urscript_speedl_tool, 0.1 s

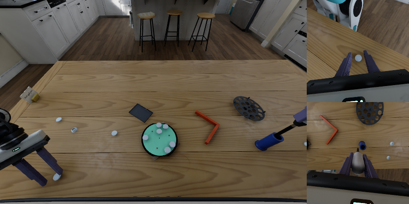R 468 303 190, 0 100 0, 99 0 -16, 33. L -376 506 68, 38 82 -44, -77 1 -64, 42. Base. Head 0 50. Camera 546, 0 77 64, 100 0 0

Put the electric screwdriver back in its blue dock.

speedl(in_tool([0.019, 0.081, 0.028, 0.00, 0.00, 0.00]), a=5) # right
rq_move(255) # right
speedl(in_tool([0.000, 0.000, 0.000, 0.00, 0.00, 0.00]), a=5) # left
rq_move(171) # left
set_base([0.000, 0.000, 0.00])
set_head([0.00, 0.00])
